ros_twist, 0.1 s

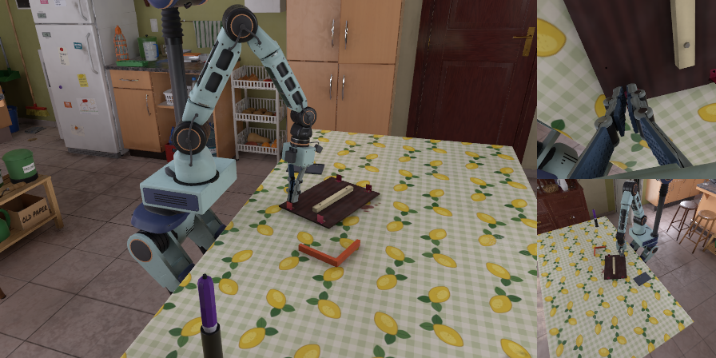R 320 136 47, -8 -16 -98, 91 -42 0, 5. Base. Camera 677 -1083 726, -31 85 -43, 94 33 -3

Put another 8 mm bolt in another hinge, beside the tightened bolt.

twist: {linear: {x: -0.006, y: -0.004, z: -0.012}, angular: {x: 0.00, y: 0.00, z: 0.00}}
gripper: {position: 0.000}
cmd_vel: {linear: {x: 0.000, y: 0.000}, angular: {z: 0.00}}
